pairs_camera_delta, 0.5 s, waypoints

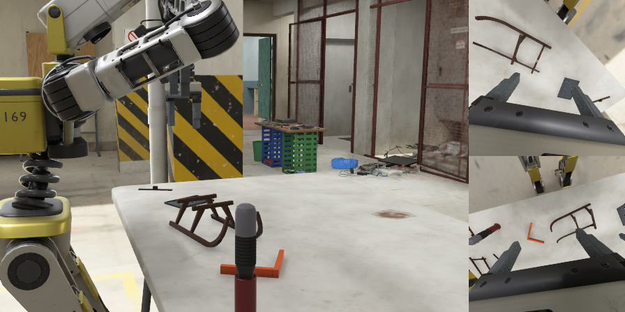R -129 -154 1171, 0 99 16, -32 -15 93, 110. L -150 -97 1480, 0 99 16, -71 -11 69, 103. Base. Camera 447, 0 -99 -16

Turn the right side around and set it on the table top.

R: position x=+83 y=+73 z=-38 | L: position x=+51 y=+84 z=-49 rotation rx=+0.2 ry=+6.9 rz=+1.2 grip=-52 | base forward=+0 left=+0 turn_left=+0.0
